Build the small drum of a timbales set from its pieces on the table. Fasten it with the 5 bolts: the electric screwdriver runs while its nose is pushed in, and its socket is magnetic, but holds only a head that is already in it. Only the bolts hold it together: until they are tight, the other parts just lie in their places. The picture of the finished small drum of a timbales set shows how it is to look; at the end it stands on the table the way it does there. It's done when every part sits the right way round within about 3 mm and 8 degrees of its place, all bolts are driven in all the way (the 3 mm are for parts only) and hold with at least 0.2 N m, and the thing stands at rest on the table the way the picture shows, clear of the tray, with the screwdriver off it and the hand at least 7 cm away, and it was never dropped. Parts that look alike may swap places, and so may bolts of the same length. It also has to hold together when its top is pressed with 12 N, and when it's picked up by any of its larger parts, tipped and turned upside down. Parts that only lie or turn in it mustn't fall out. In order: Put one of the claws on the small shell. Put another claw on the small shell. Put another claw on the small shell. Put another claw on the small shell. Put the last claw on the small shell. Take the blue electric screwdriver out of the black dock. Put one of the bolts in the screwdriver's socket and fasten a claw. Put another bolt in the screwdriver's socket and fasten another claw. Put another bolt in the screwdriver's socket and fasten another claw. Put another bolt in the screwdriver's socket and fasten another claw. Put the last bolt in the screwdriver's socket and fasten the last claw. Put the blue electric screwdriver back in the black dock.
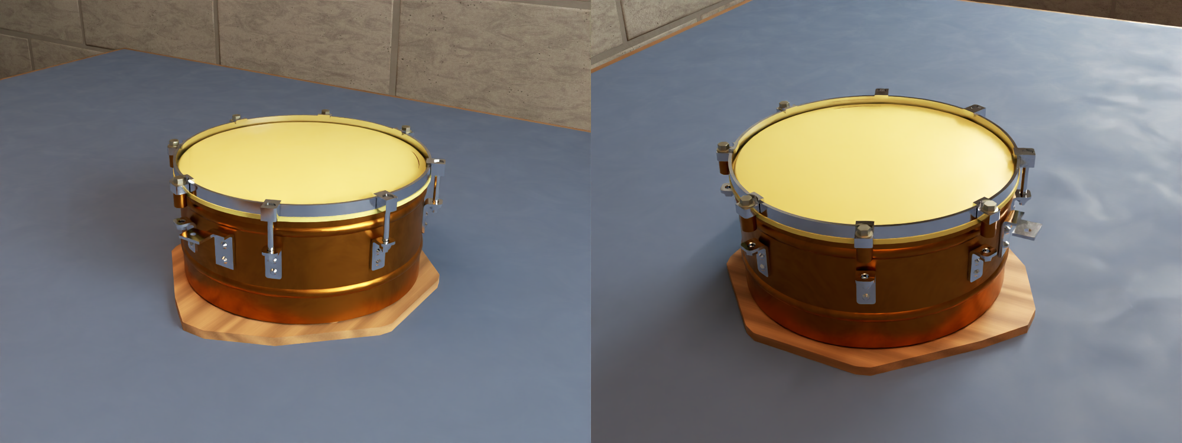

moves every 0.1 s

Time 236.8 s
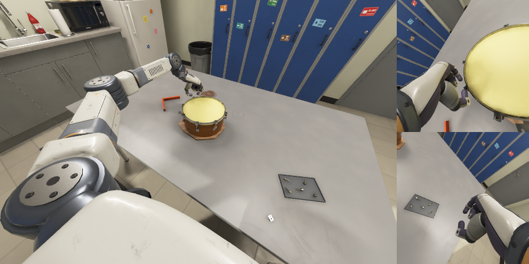C548 R628574279502600500530499595011t517529607i517566608m507543574r490540566l479539560e629550177 L495607424499600500408500461014t517474607i517433608m507457574r490460566l479461560e426559349 E532548

L517488464
L521492455
L523495453499501500500
L522497453
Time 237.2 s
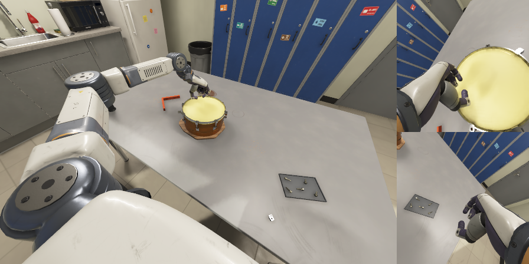C548 R628573279502600501530499595011t517529607i517566608m507543574r490540566l479539560e629550177 L503602406499600500408499462014t517474607i517433608m507457574r490460566l479461560e418555346 E532548

L522498454
L521498454500501500500e493495497
L521499454
L522499454
